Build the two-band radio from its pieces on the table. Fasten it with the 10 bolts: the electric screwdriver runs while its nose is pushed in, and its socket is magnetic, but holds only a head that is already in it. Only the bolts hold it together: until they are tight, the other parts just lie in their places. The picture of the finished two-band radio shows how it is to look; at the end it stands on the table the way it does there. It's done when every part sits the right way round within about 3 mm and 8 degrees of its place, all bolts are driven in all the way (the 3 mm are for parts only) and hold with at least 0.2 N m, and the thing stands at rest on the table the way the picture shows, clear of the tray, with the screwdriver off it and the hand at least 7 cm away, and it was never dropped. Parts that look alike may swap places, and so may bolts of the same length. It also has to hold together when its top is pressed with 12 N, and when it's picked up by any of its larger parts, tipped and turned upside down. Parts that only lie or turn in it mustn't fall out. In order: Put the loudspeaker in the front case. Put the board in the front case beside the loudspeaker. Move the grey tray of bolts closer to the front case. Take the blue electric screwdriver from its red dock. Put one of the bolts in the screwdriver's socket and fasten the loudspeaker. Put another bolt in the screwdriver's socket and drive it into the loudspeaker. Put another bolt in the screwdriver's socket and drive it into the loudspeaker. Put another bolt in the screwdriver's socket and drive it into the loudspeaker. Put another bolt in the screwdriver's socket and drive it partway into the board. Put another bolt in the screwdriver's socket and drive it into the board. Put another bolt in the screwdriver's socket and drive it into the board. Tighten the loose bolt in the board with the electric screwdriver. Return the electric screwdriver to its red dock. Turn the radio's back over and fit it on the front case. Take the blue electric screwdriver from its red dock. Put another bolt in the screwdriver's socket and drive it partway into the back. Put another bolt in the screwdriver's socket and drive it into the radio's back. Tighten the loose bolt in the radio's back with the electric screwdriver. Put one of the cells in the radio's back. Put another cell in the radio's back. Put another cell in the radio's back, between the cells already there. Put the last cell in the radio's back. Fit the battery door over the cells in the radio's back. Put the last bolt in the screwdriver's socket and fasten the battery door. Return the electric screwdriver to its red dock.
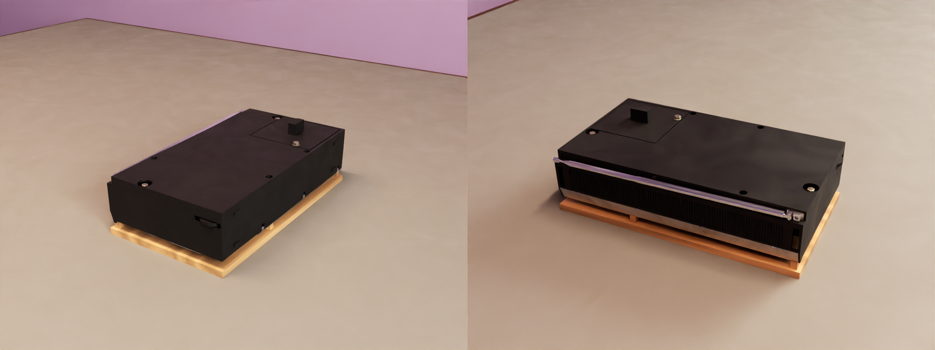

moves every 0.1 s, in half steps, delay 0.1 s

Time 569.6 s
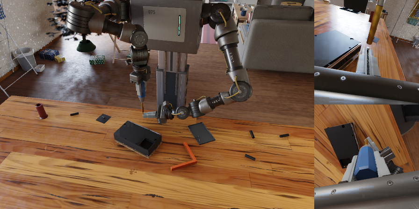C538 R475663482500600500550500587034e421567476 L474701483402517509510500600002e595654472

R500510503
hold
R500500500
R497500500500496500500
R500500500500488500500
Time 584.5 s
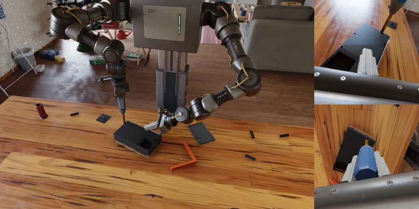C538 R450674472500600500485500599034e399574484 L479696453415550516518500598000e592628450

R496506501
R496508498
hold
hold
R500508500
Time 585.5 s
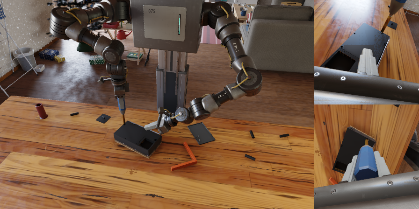C538 R450674472500600500485500599034e399574484 L479696453415550516518500598000e592628450

hold
hold
hold
hold
hold
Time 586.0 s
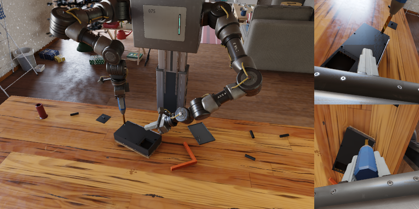C538 R450674472501600500485500599034e399574484 L479696453415550516518500598000e592628450

hold
hold
hold
hold
hold
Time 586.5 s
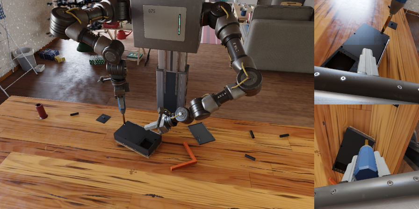C538 R450674472500600501485499599034e399574484 L479696453415550516518500598000e592628450

hold
hold
hold
hold
hold
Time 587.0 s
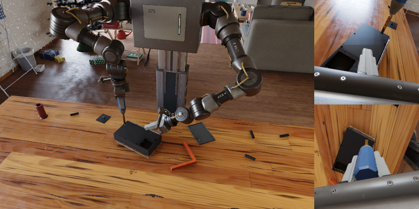C538 R450674472500600500485500599034e399574484 L479696453415550516518500598000e592628450

hold
hold
hold
R496506501
R495502504
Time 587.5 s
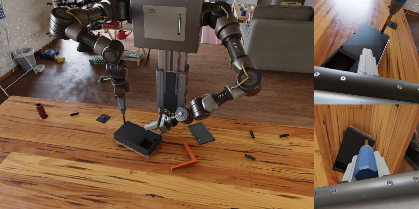C538 R450674472500600500485500599034e399574484 L479696453415550516518500598000e592628450

R495502504
hold
hold
R498506501
hold
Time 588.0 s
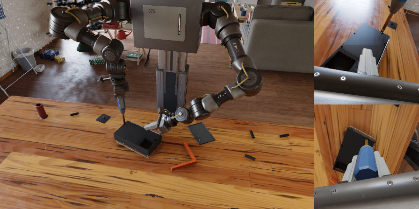C538 R450674472501600499485501599034e398574484 L479696453415550516518500598000e592628450

R500506503
R495506504
R492508503
R494508502
R499508498
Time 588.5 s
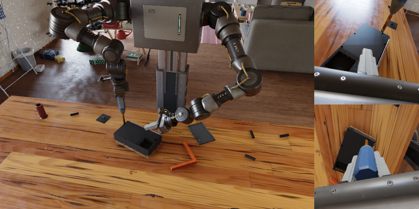C538 R450674472501600499485501599034e398574484 L479696453415550516518500598000e592628450

R500506500
R500506503
R501508504
hold
R497508500
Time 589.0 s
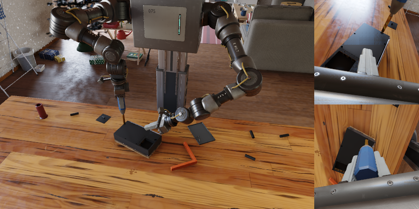C538 R450674472500600500485500599034e398574484 L479696453415550516518500598000e592628450

hold
hold
hold
hold
hold
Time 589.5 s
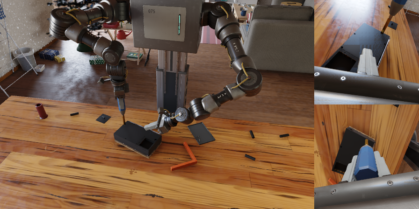C538 R450675472500600501485500599034e398575484 L479696453415550516518500598000e592628450

hold
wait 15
R498502501
R498504501
R497508500
R497512500
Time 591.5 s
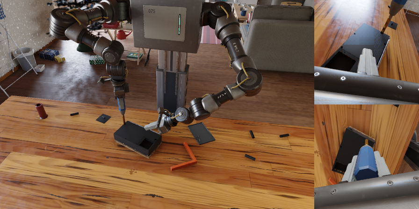C538 R450675472500600500485500599034e398575484 L479696453415550516518500598000e592628450

R499512498
hold
L494504502
R498508501 L484510505
L469516508
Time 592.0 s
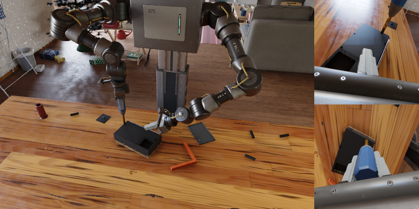C538 R450676472500600501485500599034e398576484 L479696453415550516518500598000e592628450

L457522509
L451524511
R499508498 L454526511
L466524507
L480520502
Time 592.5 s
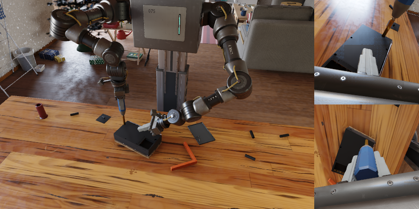C538 R450676472500600500485500599034e398576484 L469701455415550516518500598000e582633451

L490514500
R500508500 L494512499
L497512500
L497512500
L498510501
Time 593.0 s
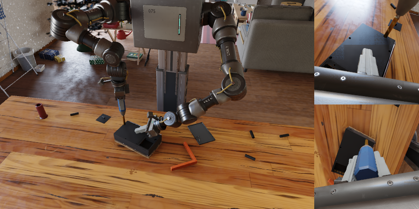C538 R450677472500600500485500599034e399576483 L466705456415550516518500598000e578636453

L500506500
L502508499
R500502500
R500500500
R499498498
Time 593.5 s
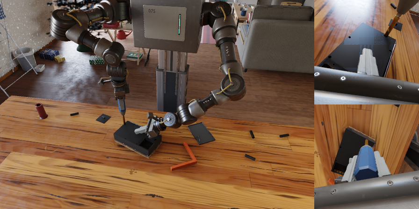C538 R450676472500600500485500599034e399576483 L466706456414549515518500598000e578636453

hold
hold
R500502500
hold
hold
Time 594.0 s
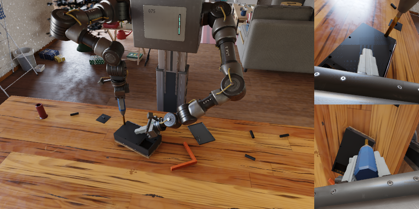C538 R450676472500600500485500599034e399576484 L466706456414549515518500598000e578637453

hold
R499496498
R499488498
R499478498
R500468500
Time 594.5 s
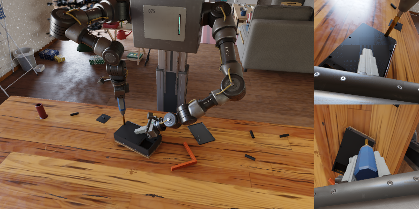C538 R449674472500600500485500599034e398574484 L466706456414549516518500598000e578637453

R500466500e501468504
R500464500
R500474500
R499486498
hold
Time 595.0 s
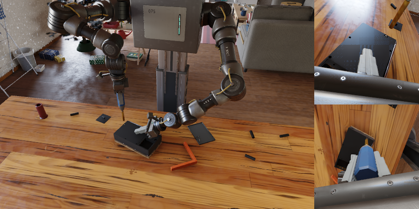C538 R449668472500600500485500599034e398569485 L466706456414549516518500598000e578637453

hold
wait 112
L503506500
L507496500
L513484498
R503488500 L525458497
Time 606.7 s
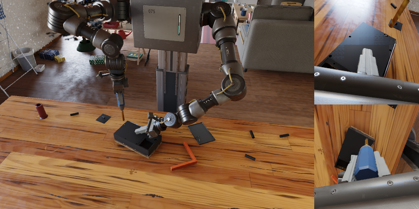C538 R449668472500600500485500599034e398569485 L467705456415550516518500598000e579636453

R506474501 L542438497502500499500
R517454500500502500500 L567440501514492492500
R535440497500504500500 L587458504530480483500e582454490
R563450491500516500500 L582482507544468475500
R585470488500532500500e578478468 L569500509555460470500
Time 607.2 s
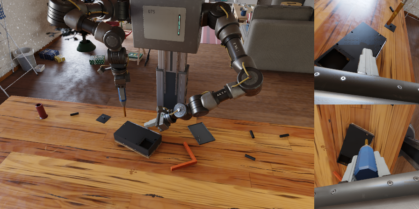C538 R454659472500600500487500599034e400563485 L481694456417554515508486599000e593627450

R601490486500544500500 L555508507559454469500
R607498487500548500500 L548510505558452468500
R608500488500548500500 L545510504555448467500
R605496488500548500500 L542508504554446468500
R598494488499544498500e591506483 L545510504552444470500
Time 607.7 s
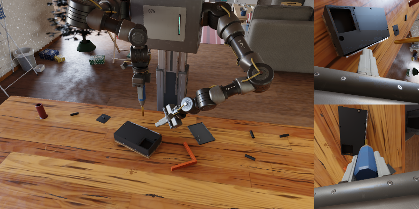C538 R479657468500600500525500597034e422562476 L494695457428569512461446575000e601623450

R588494488499540498500 L545510504551442468500
R565494490499530498500 L546508506548438468500
R541496495500520500500 L546508506544438468500e505484494
R519498499500510500500 L548508505542434469500
R506498501 L545508504540434471514
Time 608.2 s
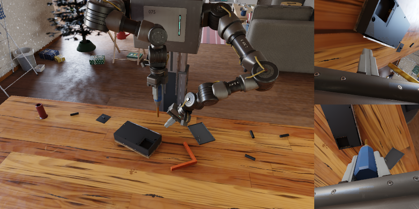C538 R496656466500600500550500587034e440564473 L506698458443581510421442518000e605620450

L546508506538432470510
L548508505535430470500
L549506506533428471500
L549506506532426472500e495486494
L549506506527426473500
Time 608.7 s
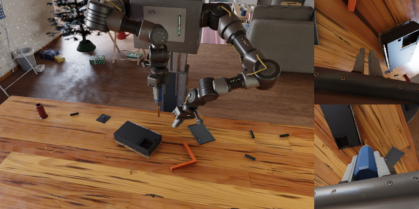C538 R496656466500600500550500586034e441564473 L518699459459591507418467452010e606618450

L547506508524426472500
L546508506520424473500
L547506503517424473500
L548506505516422474500
L547506503511420475500e483490490
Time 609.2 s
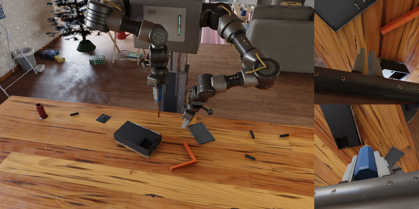C538 R496656466500600500550500586034e441564473 L530701460477597504462495408010e604616448

L548506505508420474500
L551506505507422475500e479478485
L560514508504424478500e492482489
L567522508500432480500e504488495
L560538508501456487500
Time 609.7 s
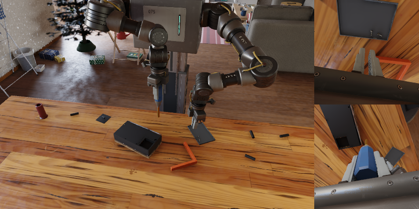C538 R496656466500600500550500586034e441564473 L544704462496600500528502404010e601613446

L544548505499480496500
L522548504
L510538503e501518509
L498522501
hold
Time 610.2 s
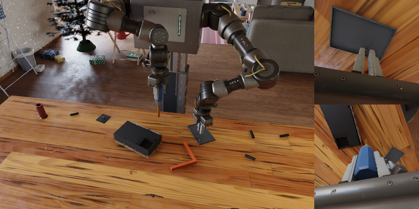C538 R497656466500600500550500586034e441564473 L552714463500600500541500409010e605617449

hold
hold
hold
hold
hold
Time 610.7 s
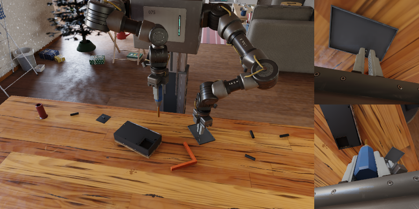C538 R496656466500600500550500586034e441564473 L551714463500600500541500409010e605618449

hold
hold
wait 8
L501502502
L503510500
L503522500
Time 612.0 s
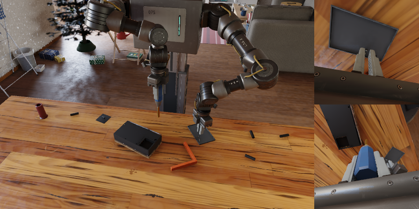C538 R496656466500600500550500586034e441564473 L551715463500600500541500409010e605618449

L502530499
L500530500
L500522500
L500512500
L500506500
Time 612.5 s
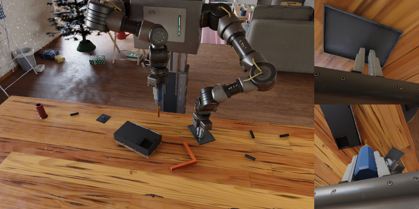C538 R496656466500600500550500586034e441564473 L552721462500600500541500409010e605622451

L498504501
hold
L500502500
hold
L500500500499500498496
hold
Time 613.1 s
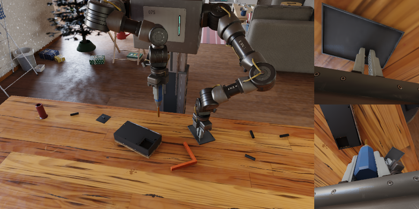C538 R496656466500600500550500586034e441564473 L551722462500600500541500409010e604622451

L500500500500500500496
L500500500500500500497
hold
L501500502
hold
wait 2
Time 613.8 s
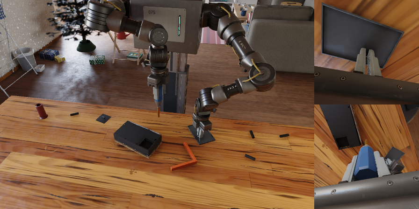C538 R496656466500600500550500586034e441564473 L552722462500600499541499409006e604622451

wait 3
L505496506
L508492511
L511496515
L509502513500500500505
L506504508
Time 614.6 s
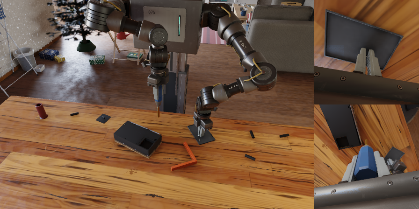C538 R496656466500600500550500586034e441564473 L553721465500600500541499409006e606622451

hold
hold
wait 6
L498500501
L496500501
L492500499
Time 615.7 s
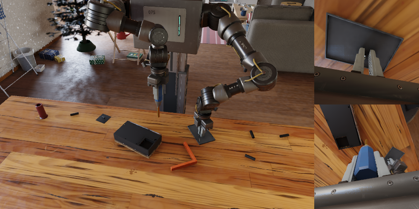C538 R496656466500600500550500586034e441564473 L554721465500600500541500409011e606622452

L490498497
L489498495
L489498495
L489500495
L489498495
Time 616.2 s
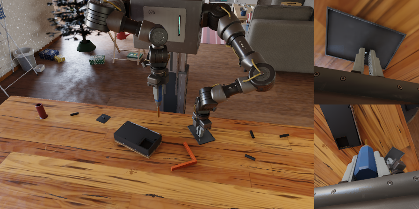C538 R496656466500600500550500586034e441564473 L551721464500600500541500409011e604623451

L489498495
L489498495
L493500497
hold
L500502500
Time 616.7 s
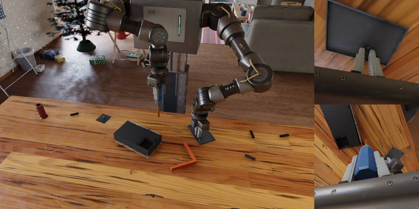C538 R496656466500600500550500586034e441564473 L549721463500600500541499409011e602623450

L501504502
hold
hold
L500500500500500500495
hold
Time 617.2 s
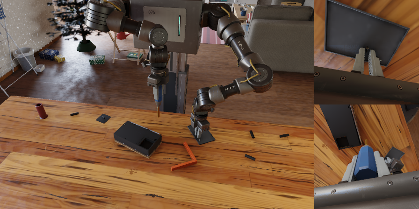C538 R496656466500600500550500586034e441564473 L549722463500600500541500409011e602623450

hold
L500500500500500500497
hold
hold
hold
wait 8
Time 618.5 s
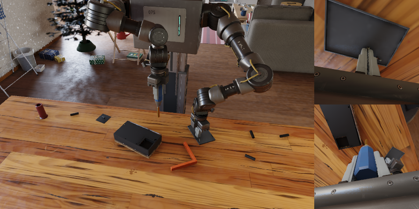C538 R496656466500600500550500586034e441564473 L549722463500600500541500409002e602623450

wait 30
R501504502 L500494500
R501514502 L501482502
R501522502 L496458498
R501526502 L490434490
R501522502 L471422474500516507500e495444476
L451428459499544518500
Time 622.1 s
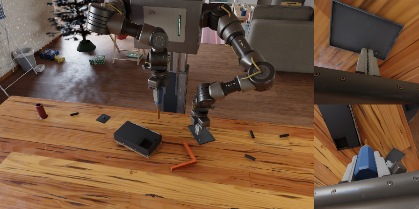C538 R497660466500600500550500586034e441567472 L548714462500600499541500409002e602619448

L432438448494568526500
L426446442490574530500
L422444440485576533500
L422442443482574533500
L421440446477574534500e510472497
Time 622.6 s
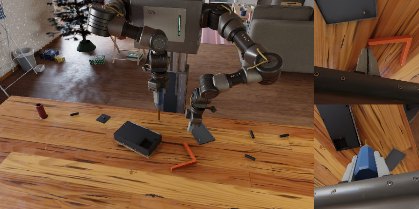C538 R497662466500600500550500586034e442569472 L531697448476597499484495401002e605607446

L424442449472574533500
L430446455467572534500
L439454463465570533500
L443456470462570533500
L446460473460568534500
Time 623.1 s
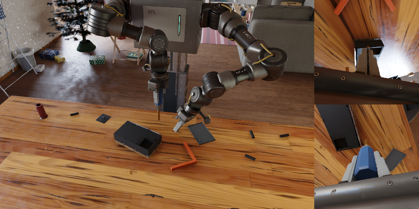C538 R497662466500600500550500586034e442569472 L514685438452588499439466428002e606604445

L450466479457566533500e508502504
R498498501 L461474487455562533500
L466482495450562534500
L471490501450558534500
L476498508449554535500
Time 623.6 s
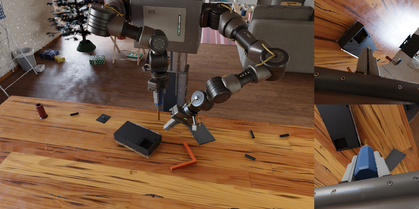C538 R496662466500600500550500586034e442569472 L503677433430571503429430488002e608605447

L481508514444552536500
L486518522441550535500
L493526527438546537500
L503536538438542537500e512546523
L514548549434538538500
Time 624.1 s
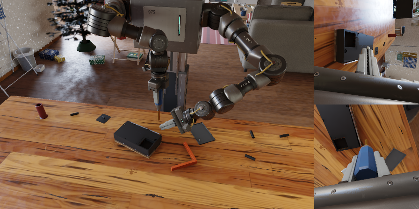C538 R497662466500600500550500586034e441569472 L498680438413548510465425556002e611617452

L521556559431532538500
L527560567430526536500
L532562575426522534500
L539562578425518532500
L530556575434514528500
